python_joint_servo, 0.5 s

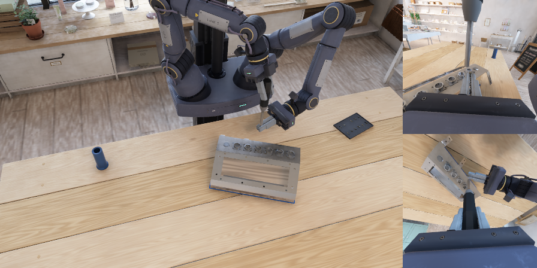R joints -41 19 -1 88 -19 63 14, 444 22 344, 32 22 -92, -52 86 3, 28. L joints 18 39 10 122 82 54 18, 427 31 158, 25 -95 -18, -97 -25 0, 2. Torso joints 456. Base. Camera 1204 -411 1092, -64 17 -75, 27 96 -1
right.servo_j([-0.721, 0.336, -0.013, 1.540, -0.329, 1.101, 0.241])
right.gripper.move(0.028)
left.servo_j([0.317, 0.679, 0.172, 2.128, 1.436, 0.947, 0.313])
left.gripper.move(0.002)
torso.move(0.456)
base.move(0.000, 0.000, 0.000)

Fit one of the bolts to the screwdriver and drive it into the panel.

right.servo_j([-0.744, 0.358, -0.017, 1.534, -0.359, 1.112, 0.265])
right.gripper.move(0.000)
left.servo_j([0.317, 0.679, 0.171, 2.128, 1.436, 0.947, 0.313])
left.gripper.move(0.000)
